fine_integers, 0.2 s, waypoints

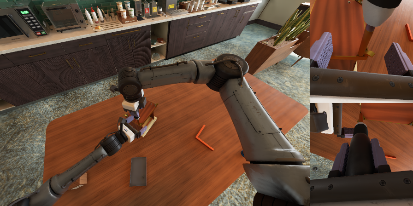R 495 -75 354, 0 1 -100, 73 -68 0, 34. L 500 -64 211, 39 -88 -26, -92 -40 -1, 94. Base. Head -27 54. Camera 225 -33 765, 52 -27 -81, -45 -89 0
49535,-7454,35387,-28754,-12432,-127,3407,49963,-6362,21108,17351,-11383,13361,9398,0,0,0,-4714,9416

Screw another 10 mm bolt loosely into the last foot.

49512,-7457,35129,-28786,-12432,-164,0,49899,-6323,21029,17392,-11342,13302,9400,9,0,0,-4729,9409
